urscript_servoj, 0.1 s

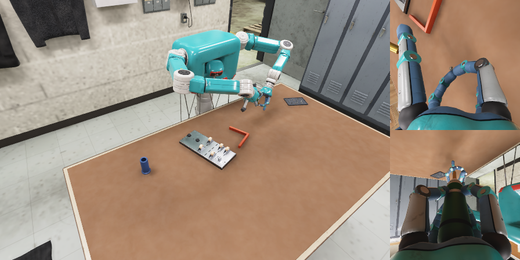R joints 87 51 -79 90 -40 55 68, 466 -44 245, -20 74 -65, -81 24 53, 27, tips 0 -22 122, 22 0 122, 0 19 123, -19 0 122. L joints 63 62 -77 119 -101 37 -110, 413 116 97, 16 -62 -76, -99 -8 -14, 0, tips 0 5 110, 84 0 118, 0 -6 110, -75 0 122. Torso joints 415. Base. Camera 1071 -954 895, -60 48 -65, 63 78 0
servoj([1.5109, 0.8860, -1.3853, 1.5625, -0.6928, 0.9652, 1.1810]) # right
rq_move(200) # right
set_thumb([0.000, -0.022, 0.122]) # right
set_index([0.022, 0.000, 0.122]) # right
set_middle([0.000, 0.019, 0.123]) # right
set_ring([-0.019, 0.000, 0.122]) # right
servoj([1.0967, 1.0892, -1.3373, 2.0761, -1.7582, 0.6413, -1.9283]) # left
rq_move(255) # left
set_thumb([0.000, 0.005, 0.110]) # left
set_index([0.084, 0.000, 0.118]) # left
set_middle([0.000, -0.006, 0.110]) # left
set_ring([-0.075, 0.000, 0.122]) # left
set_torso([0.415])
set_base([0.000, 0.000, 0.0000])

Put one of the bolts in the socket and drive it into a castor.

servoj([1.5300, 0.8841, -1.4085, 1.5519, -0.6628, 0.9654, 1.2836]) # right
rq_move(229) # right
set_thumb([0.001, 0.009, 0.101]) # right
set_index([-0.022, 0.000, 0.081]) # right
set_middle([0.005, -0.023, 0.087]) # right
set_ring([0.021, 0.000, 0.088]) # right
servoj([1.1536, 1.0299, -1.3146, 2.0496, -1.7490, 0.6891, -1.8751]) # left
set_thumb([0.000, 0.001, 0.107]) # left
set_index([0.085, 0.000, 0.118]) # left
set_middle([0.000, 0.002, 0.103]) # left
set_base([0.000, 0.000, -0.0004])
